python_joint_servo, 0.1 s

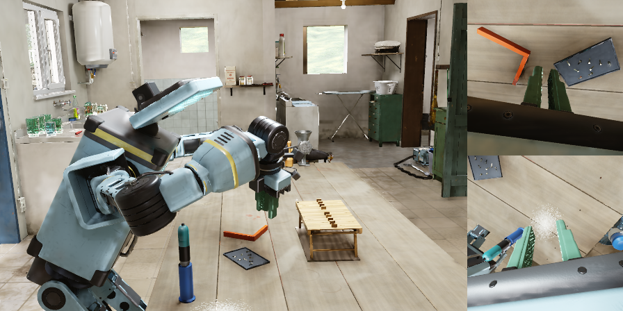R joints 132 66 -80 99 -64 99 -2, 476 -337 1064, -1 33 -94, 65 -71 -26, 32. L joints 122 26 -92 91 -82 100 53, 504 129 917, -16 13 -98, -23 -97 -9, 10. Torso joints 375. Base. Camera 412 -1387 1416, -1 98 -20, 100 1 -3
right.servo_j([2.310, 1.155, -1.398, 1.719, -1.123, 1.731, -0.034])
right.gripper.move(0.032)
left.servo_j([2.135, 0.447, -1.600, 1.592, -1.434, 1.749, 0.925])
left.gripper.move(0.010)
torso.move(0.375)
base.move(0.000, 0.000, 0.000)

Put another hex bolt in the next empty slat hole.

right.servo_j([2.309, 1.155, -1.398, 1.720, -1.123, 1.729, -0.034])
left.servo_j([2.086, 0.331, -1.662, 1.478, -1.316, 1.767, 0.882])
